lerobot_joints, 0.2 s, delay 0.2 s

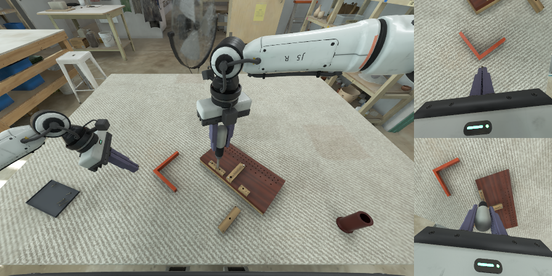R joints 108 17 -106 93 -73 79 51, 451 -42 190, -1 0 -100, 34 -94 0, 34. L joints 38 66 -44 107 -91 76 -38, 429 269 83, 7 -40 -91, -94 -34 8, 2. Torso joints 348. Base. Head 0 48. Camera 148 0 556, 67 0 -74, 0 -100 0
{"right_j1.pos": 107.8, "right_j2.pos": 17.4, "right_j3.pos": -106.1, "right_j4.pos": 92.5, "right_j5.pos": -72.9, "right_j6.pos": 79.2, "right_j7.pos": 51.2, "right_grip.pos": 27, "left_j1.pos": 37.8, "left_j2.pos": 65.8, "left_j3.pos": -43.6, "left_j4.pos": 107.0, "left_j5.pos": -91.0, "left_j6.pos": 76.4, "left_j7.pos": -38.3, "left_grip.pos": 1, "t1.pos": 348.5, "forward.pos": 0.0, "left.pos": 0.0, "turn_left.pos": 0.0, "pan.pos": 0.0, "tilt.pos": 48.0}

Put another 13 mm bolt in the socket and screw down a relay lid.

{"right_j1.pos": 107.6, "right_j2.pos": 17.4, "right_j3.pos": -106.3, "right_j4.pos": 92.6, "right_j5.pos": -73.2, "right_j6.pos": 79.0, "right_j7.pos": 51.3, "right_grip.pos": 0, "left_j1.pos": 41.1, "left_j2.pos": 54.2, "left_j3.pos": -45.4, "left_j4.pos": 104.7, "left_j5.pos": -93.9, "left_j6.pos": 75.0, "left_j7.pos": -36.1, "left_grip.pos": 0, "t1.pos": 348.3, "forward.pos": 0.0, "left.pos": 0.0, "turn_left.pos": 0.0, "pan.pos": 0.0, "tilt.pos": 48.0}
